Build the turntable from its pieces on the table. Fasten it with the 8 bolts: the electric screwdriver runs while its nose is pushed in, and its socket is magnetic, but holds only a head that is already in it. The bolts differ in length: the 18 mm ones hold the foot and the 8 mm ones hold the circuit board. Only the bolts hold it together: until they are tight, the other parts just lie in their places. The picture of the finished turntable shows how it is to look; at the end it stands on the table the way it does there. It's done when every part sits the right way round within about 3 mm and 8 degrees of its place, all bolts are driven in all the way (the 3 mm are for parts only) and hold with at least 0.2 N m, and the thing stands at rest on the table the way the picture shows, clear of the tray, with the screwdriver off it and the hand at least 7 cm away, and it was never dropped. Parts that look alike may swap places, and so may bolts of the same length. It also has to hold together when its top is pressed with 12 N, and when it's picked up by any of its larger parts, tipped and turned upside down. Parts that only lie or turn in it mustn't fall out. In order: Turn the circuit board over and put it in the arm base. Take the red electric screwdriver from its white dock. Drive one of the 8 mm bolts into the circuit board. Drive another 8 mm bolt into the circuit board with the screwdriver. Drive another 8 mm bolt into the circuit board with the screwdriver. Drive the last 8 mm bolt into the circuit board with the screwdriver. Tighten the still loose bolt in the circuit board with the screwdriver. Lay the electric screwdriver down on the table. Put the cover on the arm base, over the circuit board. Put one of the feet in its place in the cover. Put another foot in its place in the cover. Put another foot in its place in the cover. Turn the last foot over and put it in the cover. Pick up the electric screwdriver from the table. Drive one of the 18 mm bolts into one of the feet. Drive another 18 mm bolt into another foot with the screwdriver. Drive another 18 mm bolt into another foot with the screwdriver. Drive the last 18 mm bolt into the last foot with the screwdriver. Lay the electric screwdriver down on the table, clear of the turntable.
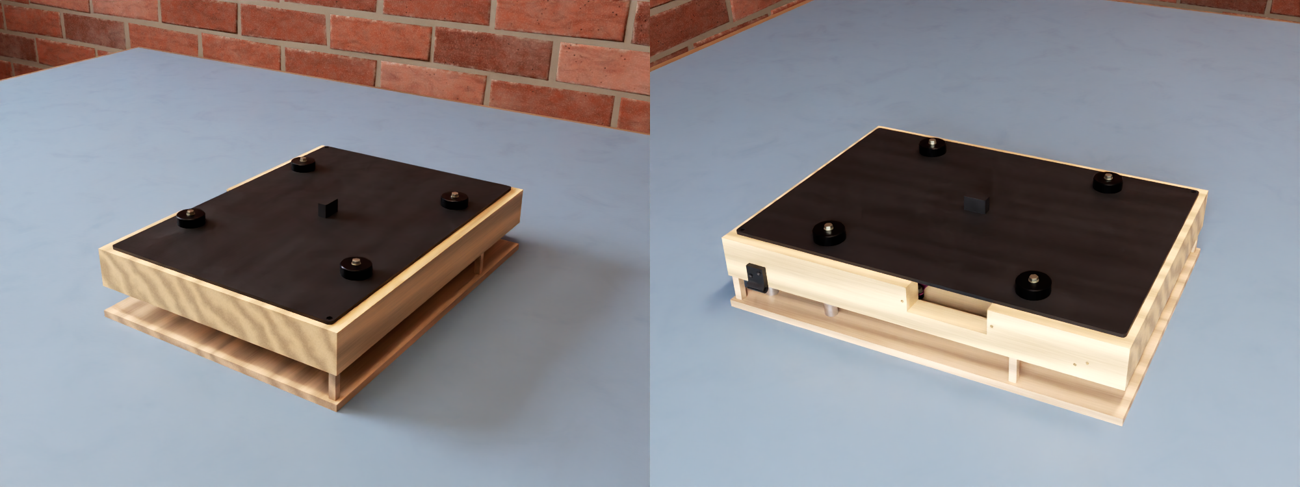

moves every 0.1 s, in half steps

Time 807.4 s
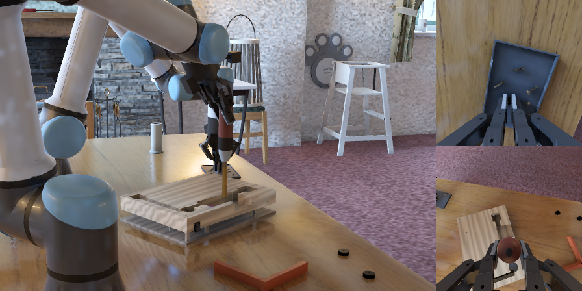C513 R500567609541588523549500413033 L498629725499600499591501541006

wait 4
L500502500500500500514
L500502500500500500508
hold
L500502500
hold
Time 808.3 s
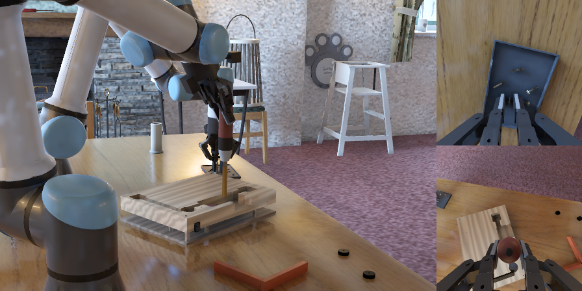C513 R500567609541588523549500413033 L498629725499600499591501541014

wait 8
L500500500
L500492500
L500482500500504500500
L500484502500510500500
L500492504500514500503
L502498504500520500500
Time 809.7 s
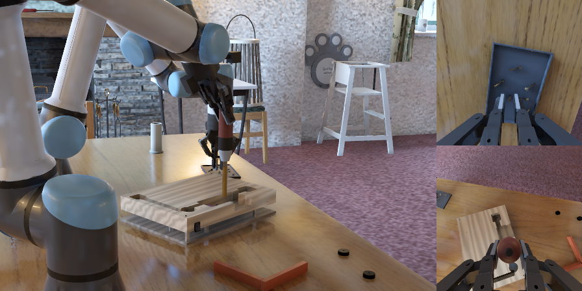C513 R500567609541588523549500413033 L498626725499600499594501534018

L502498504500526500492
L502500504500528500500
L502500506500530500500
L502500506500530500500
L500500504500528500500
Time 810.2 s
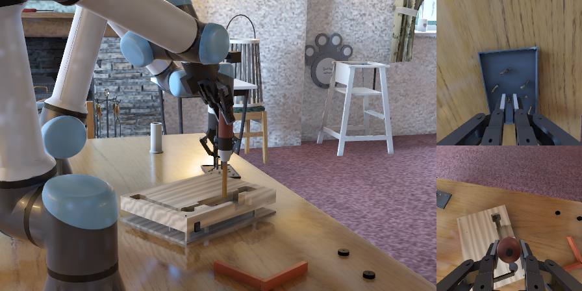C513 R500567609541588523549500413033 L498626727499600499600501508010

L500500502500526500500
L500500502500522500500
L500500502500516500503
L500500502500510500503
L502500502500504500495
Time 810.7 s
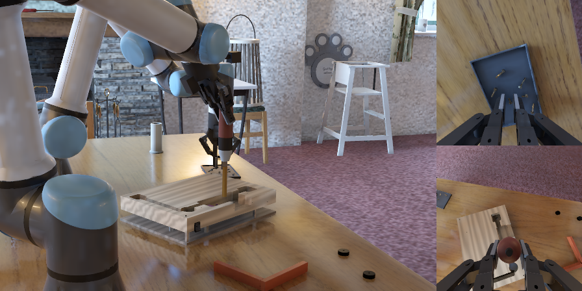C513 R500567609541588523549500413033 L498626727499600499599501490012

hold
hold
hold
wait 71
L500500498500498500500
L500500498500494500500
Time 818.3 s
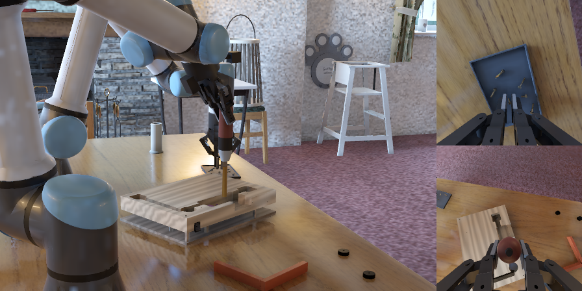C513 R500567609541588523549500413033 L499626727499600499600501491007

L498500500500488500500
L498500500500484500500
L498502500500478500500
L498502500500474500500
L498502500500474500500
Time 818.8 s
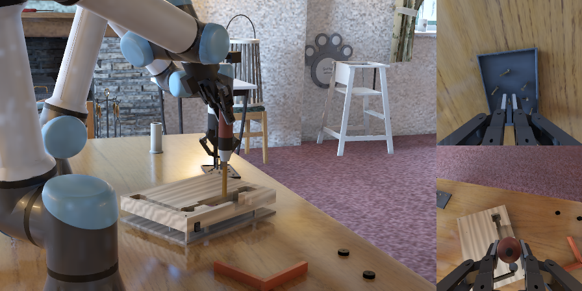C513 R500567609541588523549500413033 L498626727499600499599501510007

L500500498500478500500
L500500498500482500500
L498500500500488500500
L498502500500494500500
hold
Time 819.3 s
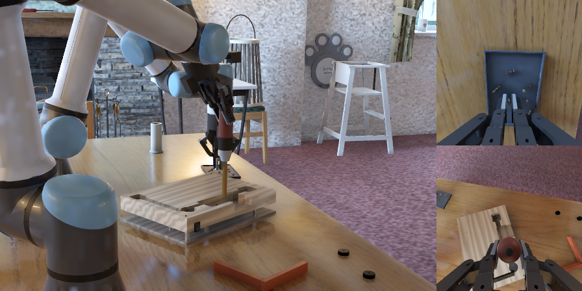C513 R500567609541588523549500413033 L498626727499600499597501522007

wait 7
L500502500
L502506500
L500508500
L500510500
L500510500
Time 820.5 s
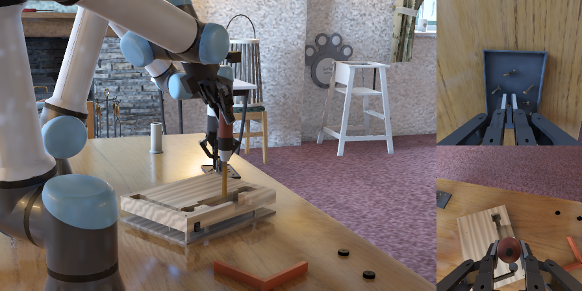C513 R500567609541588523549500413033 L498628727499600499597501522007

L500510500
L500500500
hold
hold
hold
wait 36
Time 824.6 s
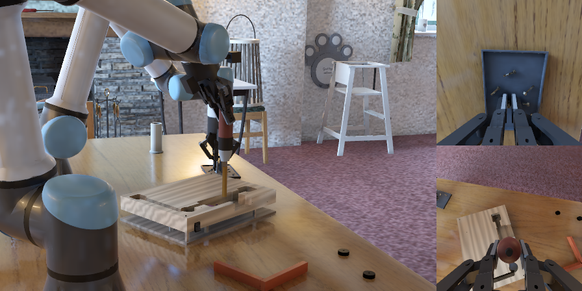C513 R500567609541588523549500413033 L498629727499600499597501522007

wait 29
L500502500
hold
L500502500500500500493
hold
hold
hold
hold
hold
hold
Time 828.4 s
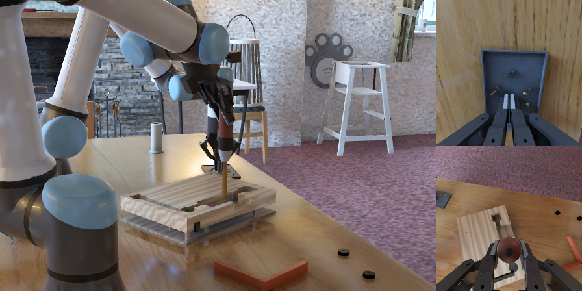C513 R500567609541588523549500413033 L498629727500600499597501522001

hold
hold
R500490502 L500494500
R500478504 L500480500
R506472520 L502464494496502502500
R511474542 L506454484490506506500
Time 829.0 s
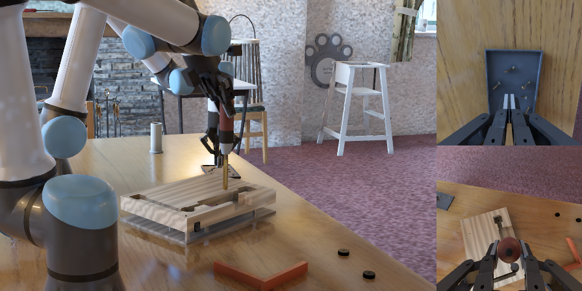C513 R500563612541588523549500413033 L498623726499600497598502521001

R517476566 L511460472482510510500
R518474582 L515472464476514512500
R518476588 L517484460470516513500
R520474588 L517488458468516513500
R522474590 L517488456468516511500
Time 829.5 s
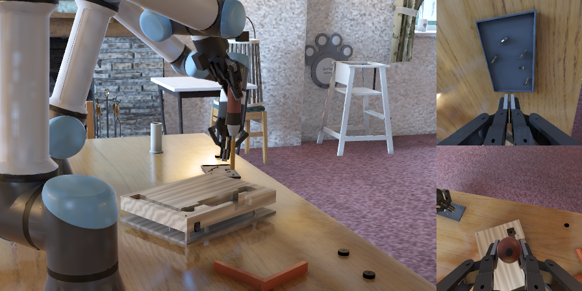C513 R505557632541589522549499413033 L502617717488597477599514507001

R520474590 L517486456466516509500
R520476588 L517486456466514509500
R522476588 L517486456466514509500
R519480578 L517486456464516509500
R515482566 L519488456464514507500
